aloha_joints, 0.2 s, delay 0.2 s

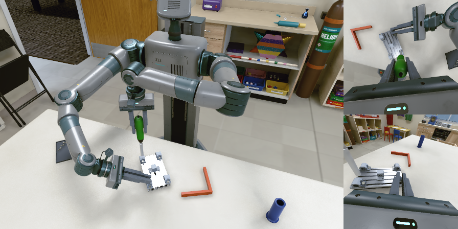R joints 77 21 -94 71 -33 60 -90, 608 84 62, -37 81 -45, 91 42 0, 8. L joints 103 19 -85 108 -75 95 -64, 507 11 232, 0 0 -100, 43 -90 0, 36. Torso joints 602. Base. Camera 1135 379 889, -73 -27 -63, -35 94 1
[1.801, 0.330, -1.480, 1.893, -1.317, 1.650, -1.115, 0.28, 1.337, 0.364, -1.642, 1.237, -0.582, 1.053, -1.567, 0.07, 0.602, 0.000, 0.000, 0.000]

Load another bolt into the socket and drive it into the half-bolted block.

[1.811, 0.329, -1.472, 1.889, -1.304, 1.659, -1.115, 0.21, 1.398, 0.385, -1.647, 1.292, -0.584, 1.049, -1.481, 0.07, 0.602, 0.000, 0.000, 0.000]
